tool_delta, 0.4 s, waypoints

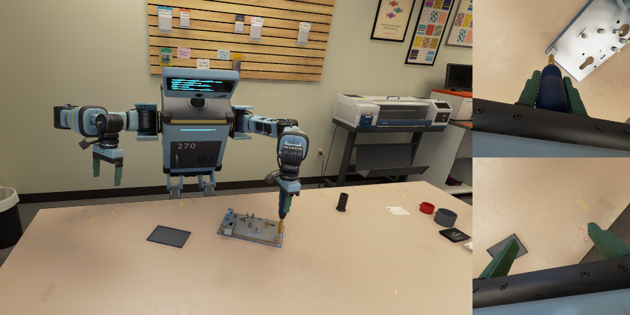R -453 500 927, -9 98 -15, -86 0 50, 110. L 222 551 890, 1 100 0, -26 0 96, 34. Base. Camera 731, 3 38 92, 100 -7 0

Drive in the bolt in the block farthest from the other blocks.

R500500500 L502500505500500500466 B500500500
